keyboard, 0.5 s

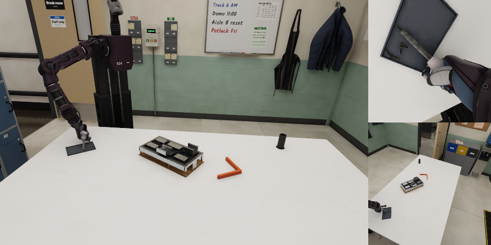R -544 648 1199, 76 54 37, -58 82 -2, 0, tips 30 53 86, 17 29 60, 5 27 60, -8 24 57, -18 24 56. Base. Camera 671, 1 41 91, 100 -2 0

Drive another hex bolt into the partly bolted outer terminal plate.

> d1 r1 s1 e1 l3 index 0 0 -1
